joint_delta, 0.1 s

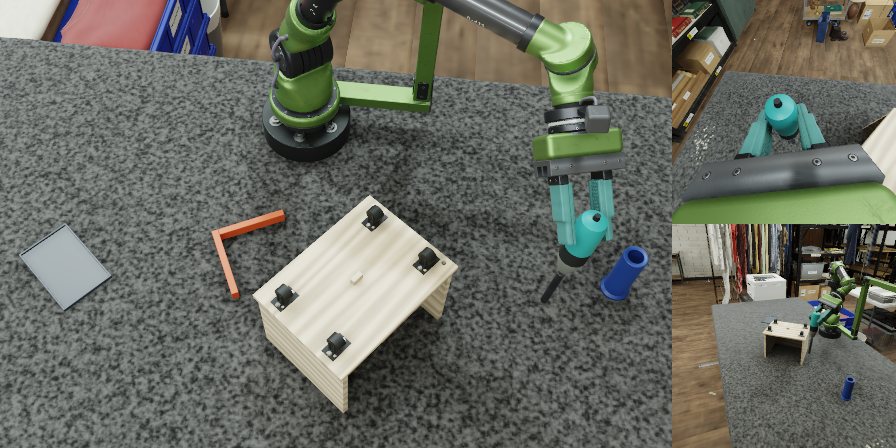R joints -37 22 29 80 -81 63 -127, 402 423 348, 79 21 -57, 30 -95 7, 37. Camera 894 192 1108, -52 -8 -85, -13 99 -1

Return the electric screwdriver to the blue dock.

R452536512470483500509491
